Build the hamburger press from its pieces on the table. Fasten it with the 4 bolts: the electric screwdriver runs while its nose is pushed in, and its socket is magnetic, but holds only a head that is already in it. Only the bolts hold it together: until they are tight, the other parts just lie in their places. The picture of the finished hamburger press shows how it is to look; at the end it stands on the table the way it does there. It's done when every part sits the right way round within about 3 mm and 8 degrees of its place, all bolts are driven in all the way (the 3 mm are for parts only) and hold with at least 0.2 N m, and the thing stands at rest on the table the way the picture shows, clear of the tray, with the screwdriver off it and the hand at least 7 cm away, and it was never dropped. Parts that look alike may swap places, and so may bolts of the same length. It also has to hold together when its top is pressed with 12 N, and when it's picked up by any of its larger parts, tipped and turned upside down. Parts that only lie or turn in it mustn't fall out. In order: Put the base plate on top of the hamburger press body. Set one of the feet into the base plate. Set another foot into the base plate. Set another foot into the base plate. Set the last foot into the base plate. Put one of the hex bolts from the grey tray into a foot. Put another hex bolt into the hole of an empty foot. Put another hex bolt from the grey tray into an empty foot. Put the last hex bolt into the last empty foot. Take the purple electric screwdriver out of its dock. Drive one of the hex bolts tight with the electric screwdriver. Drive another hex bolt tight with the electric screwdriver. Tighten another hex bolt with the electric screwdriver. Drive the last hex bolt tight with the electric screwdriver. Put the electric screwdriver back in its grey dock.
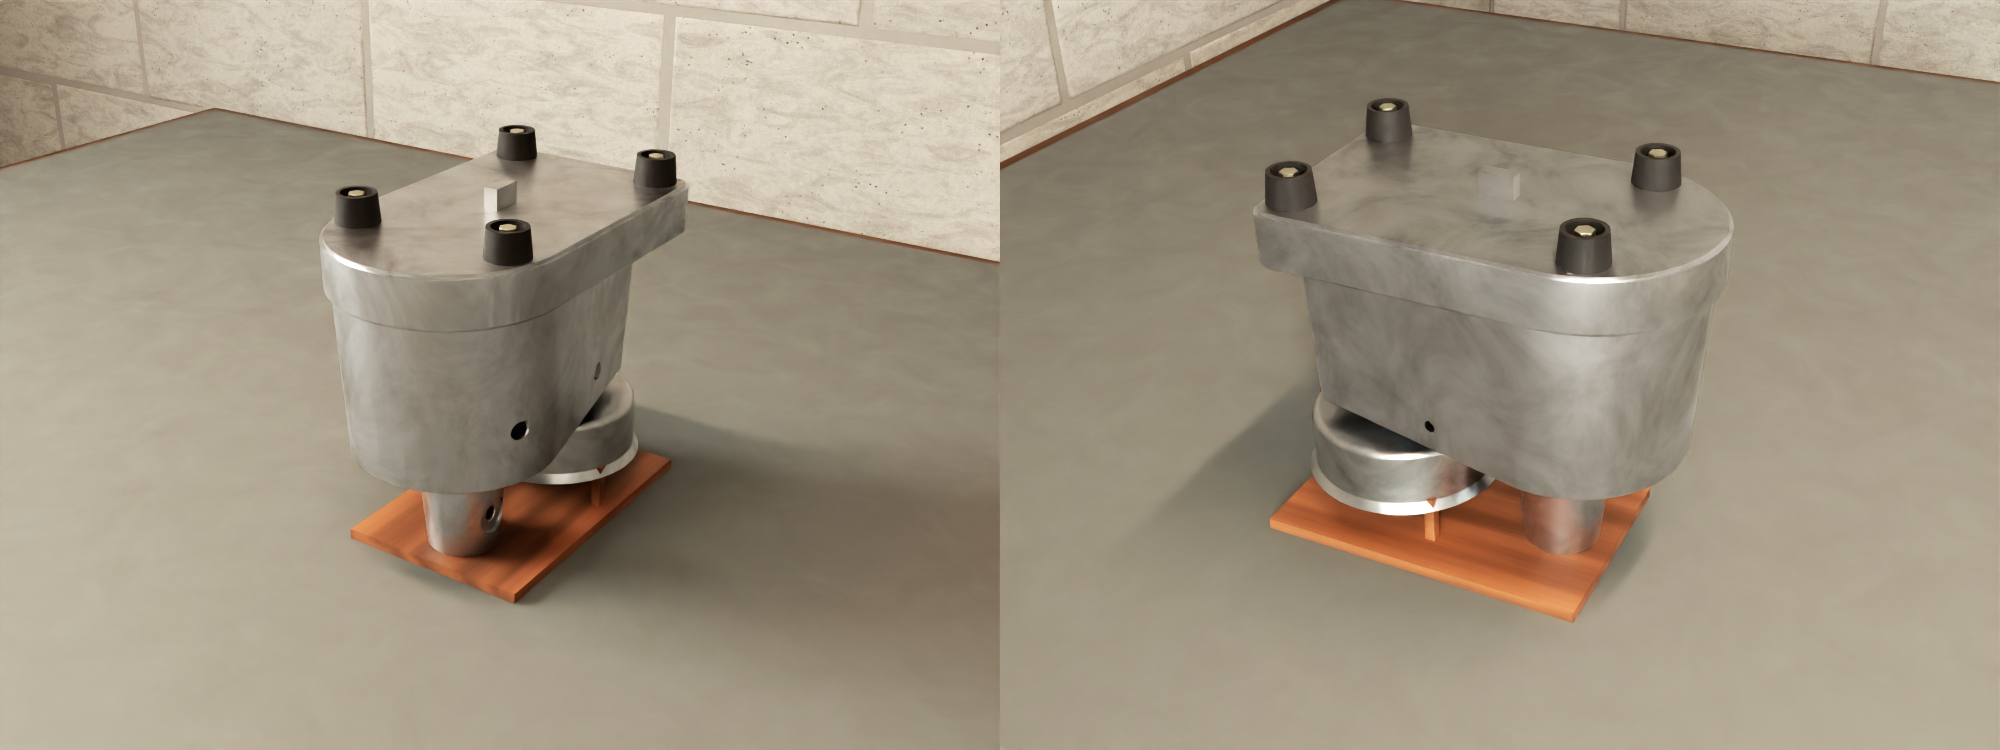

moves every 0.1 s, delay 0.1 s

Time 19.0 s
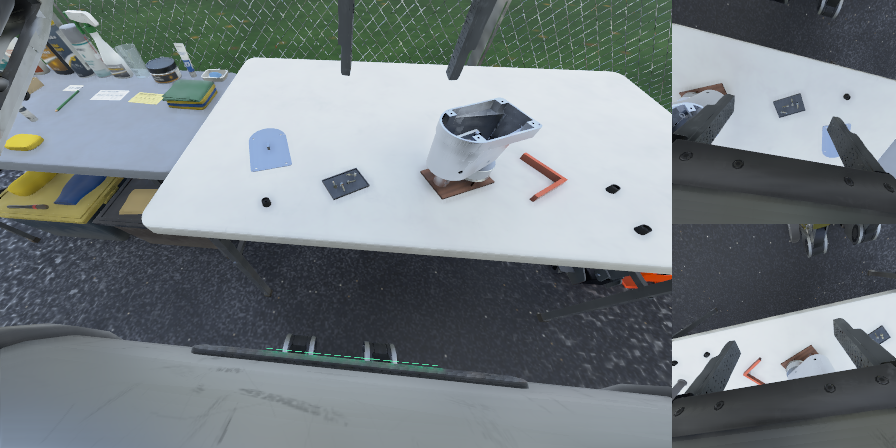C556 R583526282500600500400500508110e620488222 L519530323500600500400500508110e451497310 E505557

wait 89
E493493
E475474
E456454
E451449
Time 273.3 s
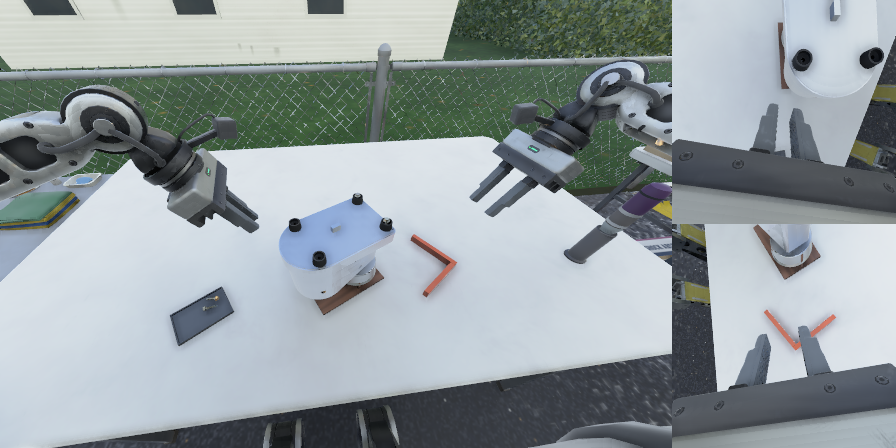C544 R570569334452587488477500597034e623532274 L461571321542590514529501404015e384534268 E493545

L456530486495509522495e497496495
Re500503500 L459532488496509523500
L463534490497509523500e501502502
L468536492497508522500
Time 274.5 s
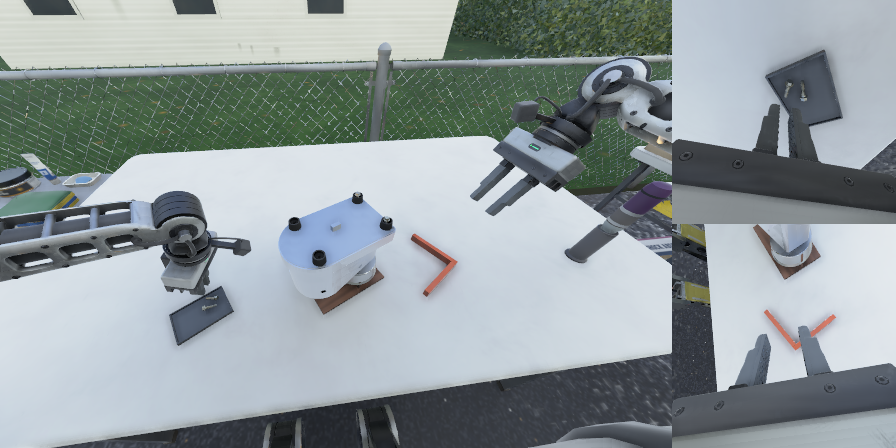C544 R570569334452587488477500597034e622532274 L428609312474596500500500400012e386540270 E493545

hold
hold
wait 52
L500503500
L499508500
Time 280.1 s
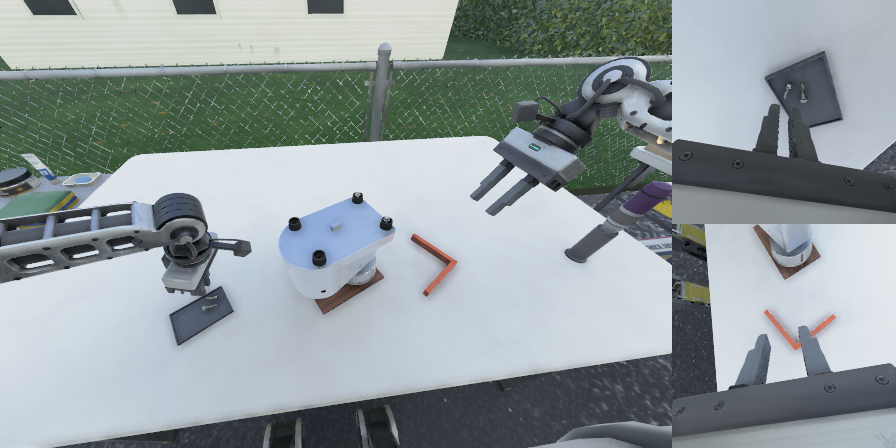C544 R570569334452587488477500597034e622532274 L428610312474597500500501400012e386540270 E493545

L497514499500501500500
L496518499500502500500
L497517500500502500500
L499513500
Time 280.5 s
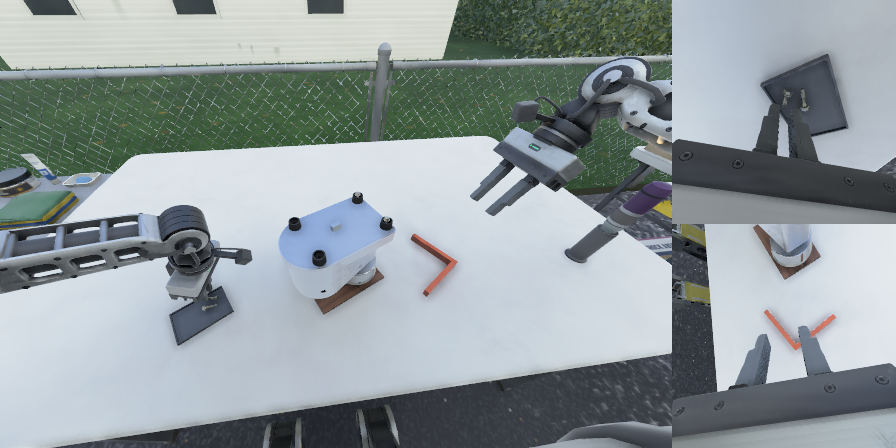C544 R570568334452587488477500597034e622532274 L427616312474597501498500400012e386543269 E493545

L500508500
L500505500
hold
L500501500500500500507
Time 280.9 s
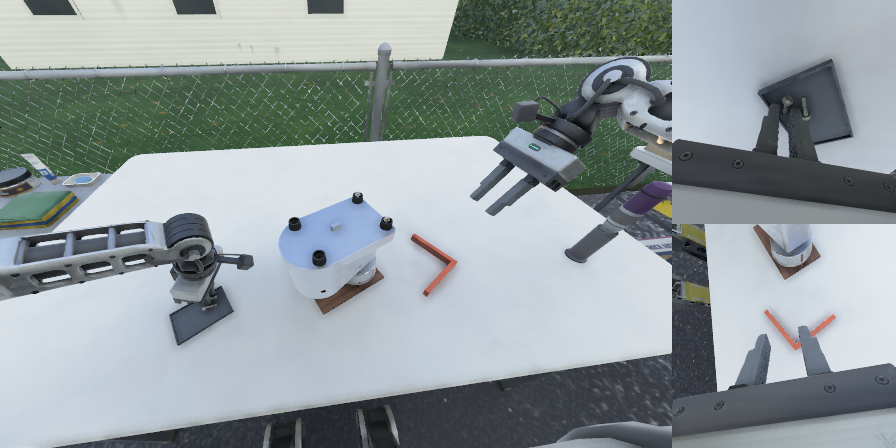C544 R570569334452587488477500597034e622532274 L427619312474597501498500400012e387544269 E493545

hold
hold
hold
hold
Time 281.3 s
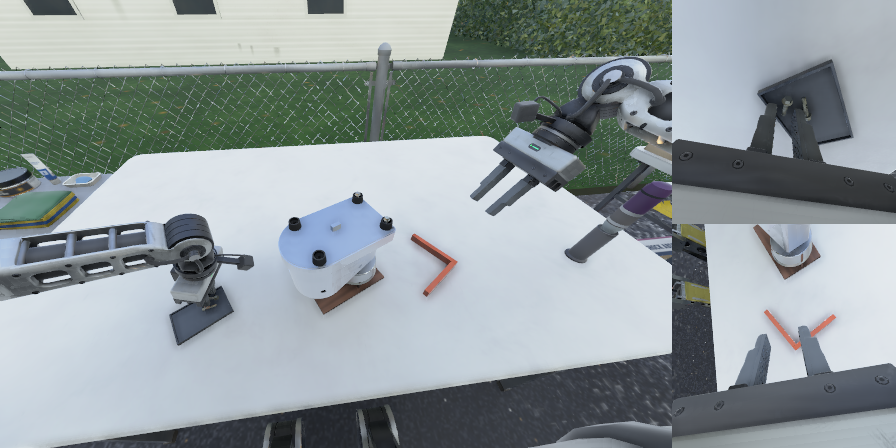C544 R570569334452587488477500597034e622532274 L427620312474597501498500400019e387545269 E493545

L501500500
L502500500
L504501500
L506501500
